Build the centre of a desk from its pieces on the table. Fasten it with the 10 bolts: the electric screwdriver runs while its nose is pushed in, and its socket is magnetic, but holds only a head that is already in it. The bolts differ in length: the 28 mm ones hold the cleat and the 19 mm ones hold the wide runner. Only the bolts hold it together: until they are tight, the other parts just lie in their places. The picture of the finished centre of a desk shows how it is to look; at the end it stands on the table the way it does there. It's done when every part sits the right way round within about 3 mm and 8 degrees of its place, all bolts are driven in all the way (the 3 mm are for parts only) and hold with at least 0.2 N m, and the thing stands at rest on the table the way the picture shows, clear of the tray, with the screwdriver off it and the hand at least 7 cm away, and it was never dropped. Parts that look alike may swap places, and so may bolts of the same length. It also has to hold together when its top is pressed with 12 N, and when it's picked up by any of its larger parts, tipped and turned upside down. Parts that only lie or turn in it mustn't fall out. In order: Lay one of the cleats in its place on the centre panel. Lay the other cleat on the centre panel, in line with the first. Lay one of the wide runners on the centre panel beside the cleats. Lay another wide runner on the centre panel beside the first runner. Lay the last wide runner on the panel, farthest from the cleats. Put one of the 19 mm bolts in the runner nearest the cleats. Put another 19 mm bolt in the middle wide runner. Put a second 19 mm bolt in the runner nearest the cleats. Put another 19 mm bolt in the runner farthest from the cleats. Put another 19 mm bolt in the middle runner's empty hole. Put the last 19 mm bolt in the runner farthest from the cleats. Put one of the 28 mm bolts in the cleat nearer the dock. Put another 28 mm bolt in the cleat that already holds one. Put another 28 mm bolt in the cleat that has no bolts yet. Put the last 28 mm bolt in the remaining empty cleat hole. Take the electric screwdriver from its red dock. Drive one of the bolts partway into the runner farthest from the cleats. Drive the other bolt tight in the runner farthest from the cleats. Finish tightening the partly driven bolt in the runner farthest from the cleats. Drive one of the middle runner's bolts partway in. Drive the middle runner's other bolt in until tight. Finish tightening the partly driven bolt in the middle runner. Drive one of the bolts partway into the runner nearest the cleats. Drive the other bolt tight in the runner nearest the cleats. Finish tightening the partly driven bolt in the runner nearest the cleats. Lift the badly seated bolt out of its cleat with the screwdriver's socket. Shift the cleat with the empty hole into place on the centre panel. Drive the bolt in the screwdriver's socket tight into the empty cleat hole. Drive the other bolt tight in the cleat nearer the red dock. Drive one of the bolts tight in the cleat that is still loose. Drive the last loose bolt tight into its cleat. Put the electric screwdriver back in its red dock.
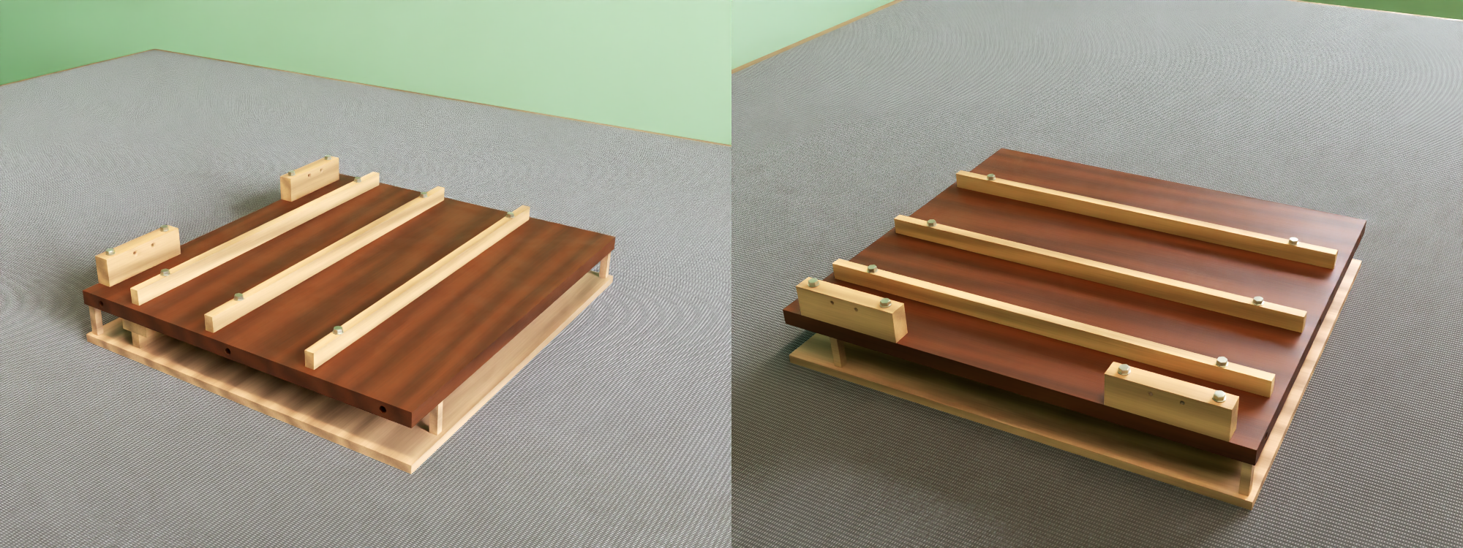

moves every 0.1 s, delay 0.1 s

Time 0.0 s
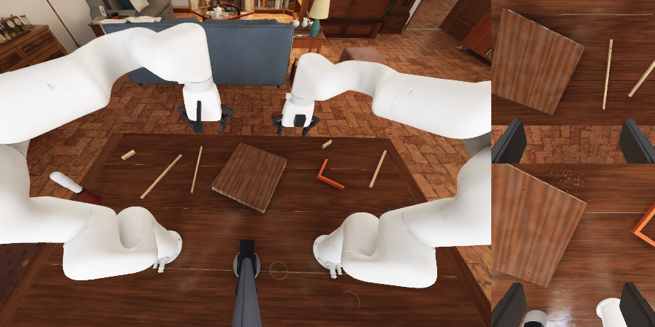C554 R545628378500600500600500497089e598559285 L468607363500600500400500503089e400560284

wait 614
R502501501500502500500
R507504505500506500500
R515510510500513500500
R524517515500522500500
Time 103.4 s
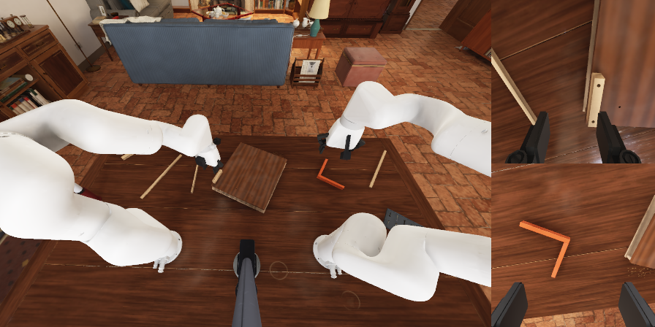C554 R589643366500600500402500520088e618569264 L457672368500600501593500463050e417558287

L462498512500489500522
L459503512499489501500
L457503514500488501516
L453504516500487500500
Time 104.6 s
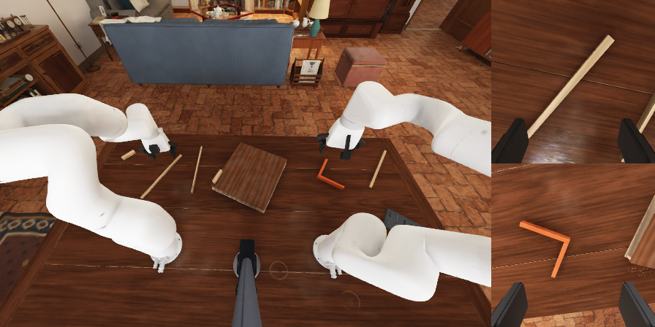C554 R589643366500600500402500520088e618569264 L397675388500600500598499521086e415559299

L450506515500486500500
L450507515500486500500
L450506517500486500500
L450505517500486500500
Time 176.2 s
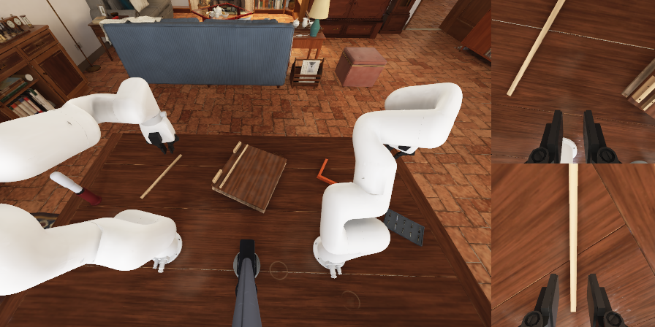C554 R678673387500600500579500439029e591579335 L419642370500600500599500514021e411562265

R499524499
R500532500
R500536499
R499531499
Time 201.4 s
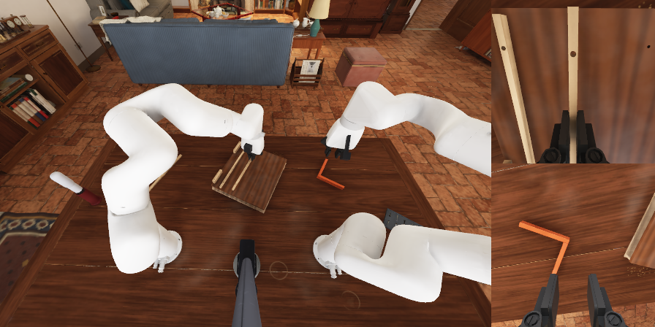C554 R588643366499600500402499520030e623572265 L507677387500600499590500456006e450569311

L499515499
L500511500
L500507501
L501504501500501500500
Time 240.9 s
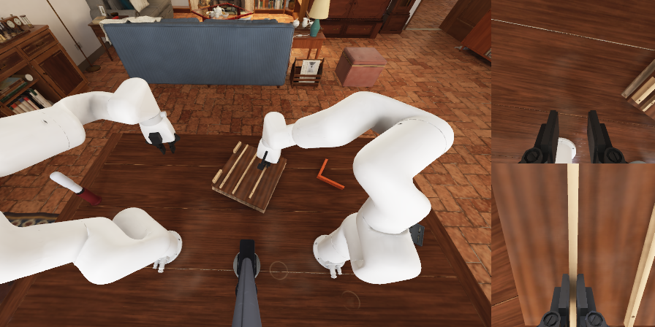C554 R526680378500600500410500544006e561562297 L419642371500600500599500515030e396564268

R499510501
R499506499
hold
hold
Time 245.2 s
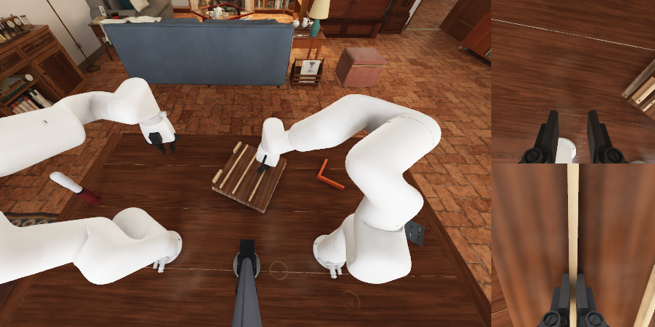C554 R526685378500600501410500544006e560563299 L419642371501600500599500515030e396564268

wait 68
R500501500499500500515
hold
hold
hold
hold
hold
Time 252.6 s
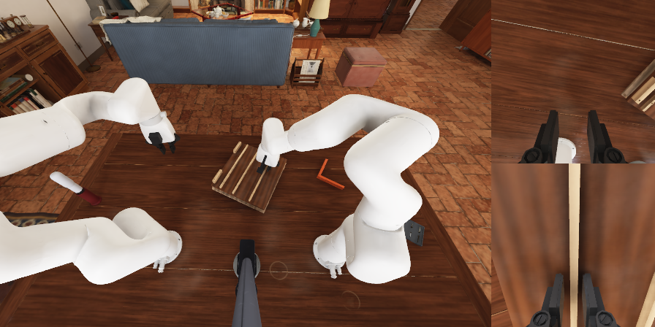C554 R526686378500600500410500544022e559564300 L419642371501600500599500515030e396564268

hold
R501494501500501500500 L500500501499497500500
R502487501 L500500501496492499500
R508477504501505500500 L501499501493485497500
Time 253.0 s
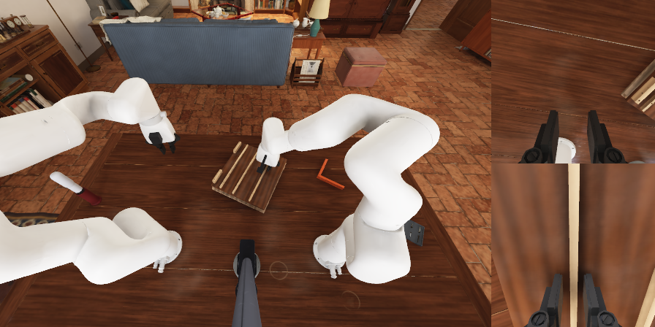C554 R526685378500600500411500545021e560563299 L419642371501600499599500516030e396564268

R517472505500509500503 L502498502490478495500
R531475509500516500500 L503498503488474494500
R541485509499521500500 L503498503487472493500
R549494508499525500497 L503498503488471492500e509495520
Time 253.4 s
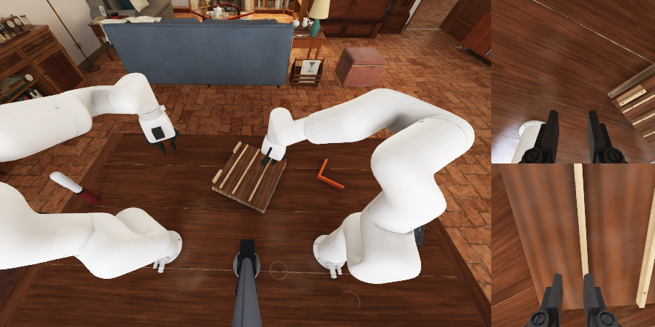C554 R533674381500600501417499556021e571560297 L420642372509599487589498545030e401561275

R551499506500527500500 L503497504489471490500
R553502504500528500500 L503497504490472489500
R555503504500528500500 L503497504491472488500
R554503503500528500500 L503498504492471487500
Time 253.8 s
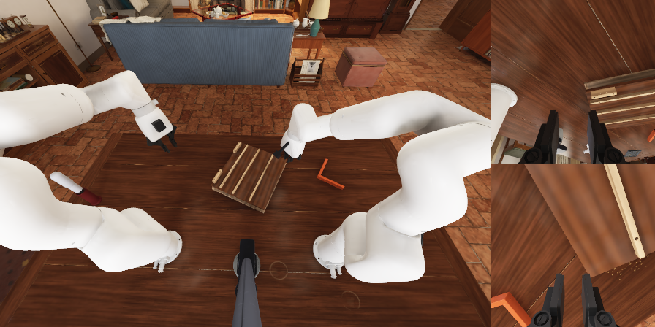C554 R555673383500600501446499584018e581559296 L421640373530593479562498578030e405559282

R552502501500527499500 L503498505494472487500
R553502498500528499500 L503498505496473487500
R553502494500528500500 L503498505497475487500
R551504489499527500500e519501491 L502498504498481490500
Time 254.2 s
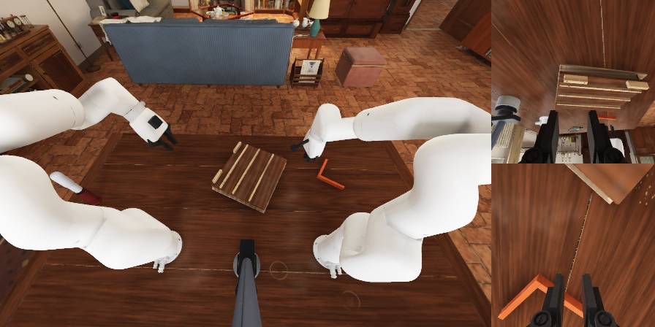C554 R579674384500600501486499599018e588559293 L423639376554583488523499597030e405559281

R552504487500528500500 L502499502498487494500
R550505484500528500500 L501499501499494497500
R549503482500527499500
R549502479500528499500
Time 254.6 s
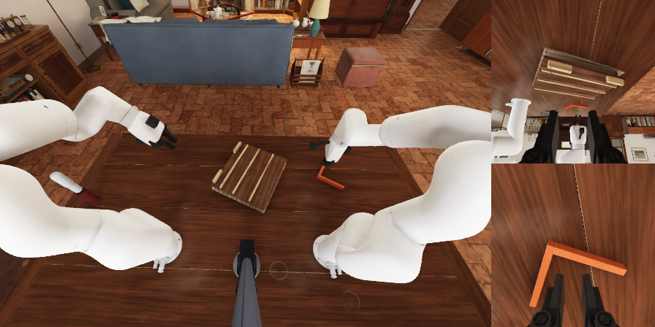C554 R601676378500600500528500596018e596559289 L423639377564577498503501600030e404560278

R548503477500528500500
R547503476500528500500e507502487
R548503473499529500500
R545504473499528500500
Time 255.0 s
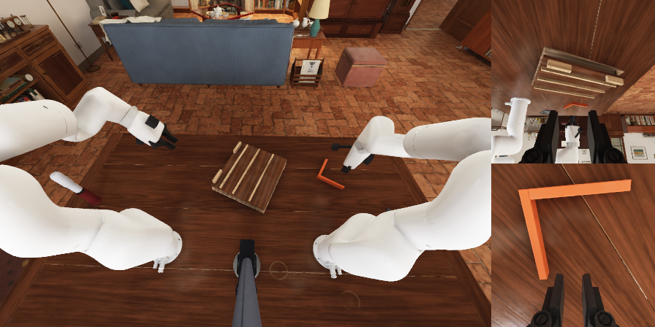C554 R622677369500600500565500576018e600560282 L423639377564577498503500600030e404560278

R544505472499529499500
R541505469496529499500e497499500
R540503466493528498500
R540503462489529498500
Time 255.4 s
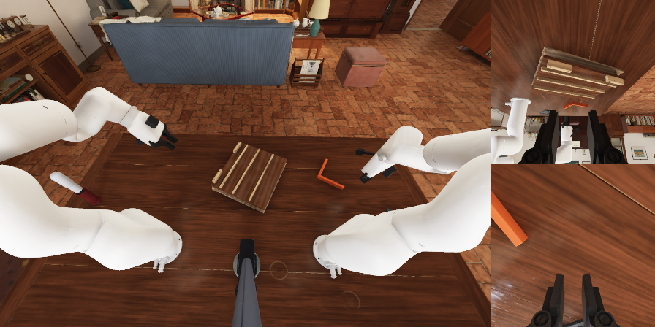C554 R641679356500600497591501541018e599560280 L423639377564577498503500600030e404560278

R535504461485528499500
R533503460481528499500
R527502464479525500500
R525504465477524503500
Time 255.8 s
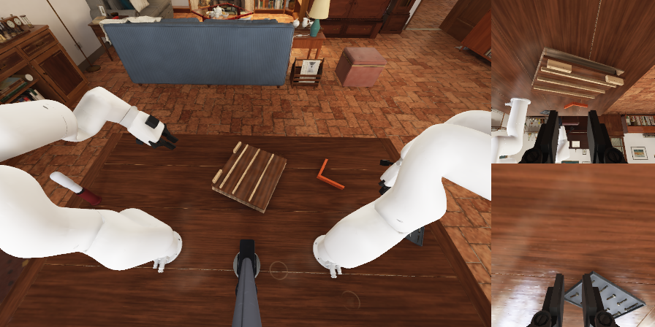C554 R657680339497597476600503498018e589560301 L423639377564577498503500600030e404560278

R523505463477524506500
R520505463477524508500
R519504462477524509500
R515507468480520509500
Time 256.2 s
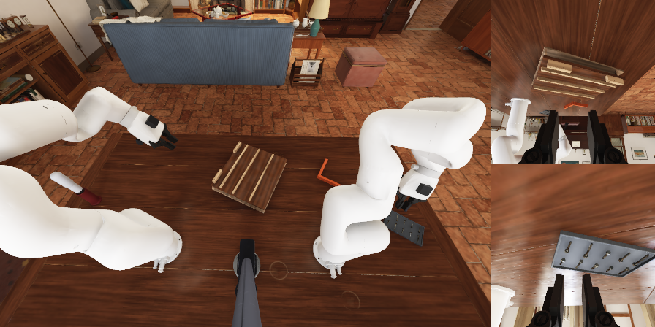C554 R667682323476583450592503461018e593576331 L423639377564577498503500600030e404560278

R513510473484517508500
R508511483490510505500
R504510490495505503500
R501507497498502501500
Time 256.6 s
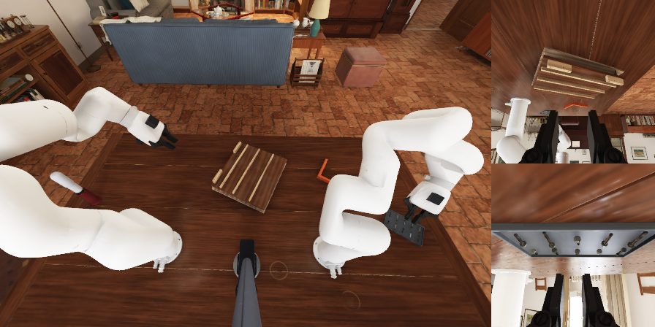C554 R672686311454566441579500439018e609593341 L423639377564577498503500600030e404560278

hold
hold
hold
hold
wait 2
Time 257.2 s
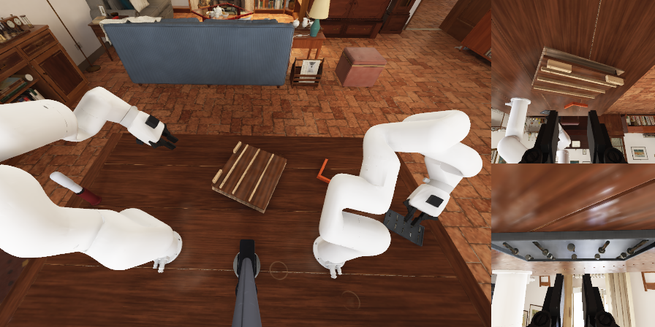C554 R673687310452564440578500438018e611595342 L423639377564577498503500600030e404560278

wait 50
R499502498
R497504495
R495507492
R494509491500499500500
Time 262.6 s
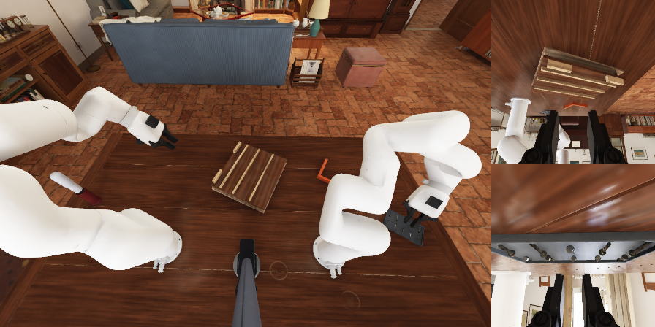C554 R672689309452564440578500438018e610595342 L423639377564577498503500600030e404560278

R494509491
R495507494
R497504496
hold
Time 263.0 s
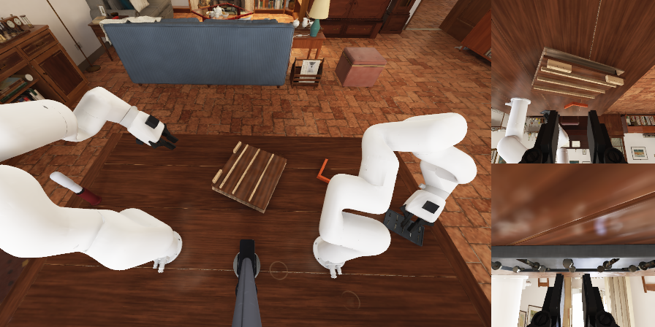C554 R670692306453564440579500438018e609595342 L423639377564577498503500600030e404560278

hold
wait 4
R500501500
R500502500
R500502500
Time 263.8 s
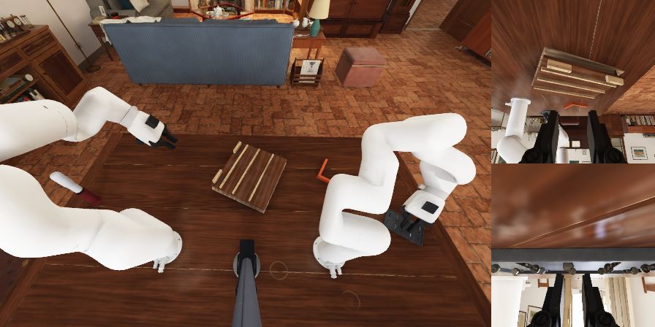C554 R669693306453564440579500438018e609595342 L423639377564577498503500600030e404560278

hold
R500501500
hold
R500502500
hold
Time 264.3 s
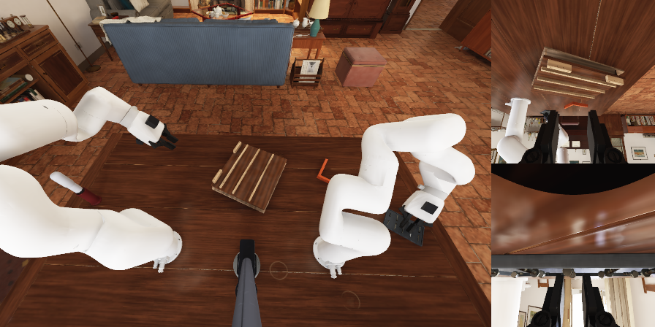C554 R669693306453564440579500438018e610595342 L423639377564577498503500600030e404560278

R500501500
R500501500
R500501500500500500489
hold
hold
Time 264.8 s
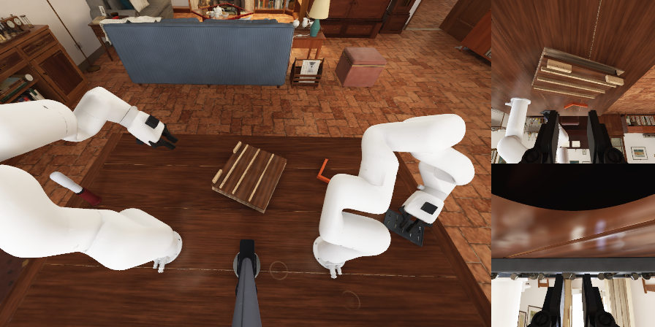C554 R669694305453564440579500438018e610595343 L423639377564577498503500600030e404560278

hold
hold
R500500501
hold
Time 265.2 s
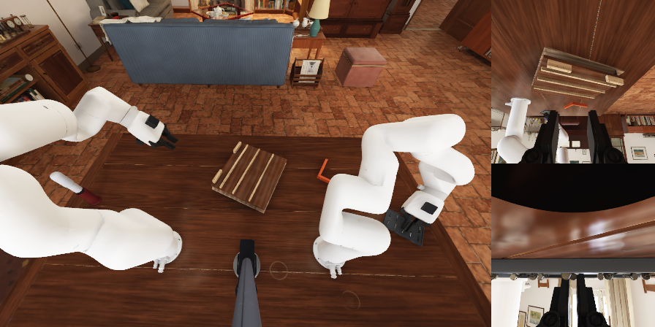C554 R670694305453564440579500438007e610595343 L423639377564577498503500600030e404560278

R499502500500500500496
hold
hold
R499502499500500500508
